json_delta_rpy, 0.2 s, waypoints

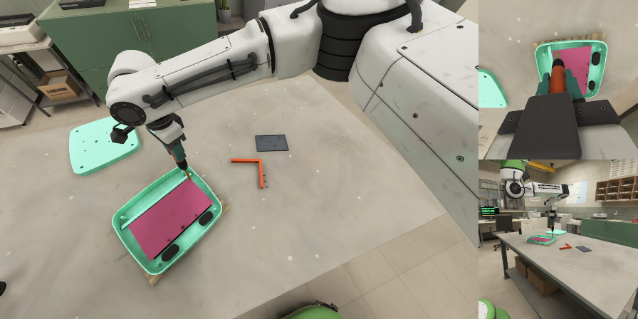R 840 249 974, -1 1 -100, -87 -50 0, 30. Base. Head -20 56. Camera 509 171 1363, 52 -19 -83, -34 -94 0

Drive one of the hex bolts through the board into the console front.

{"arm": {"position": {"x": -0.7, "y": 0.4, "z": -5.4}, "grip": 0.00}, "base": {"forward": 0.0, "left": -0.2, "turn_left": 0.0}}
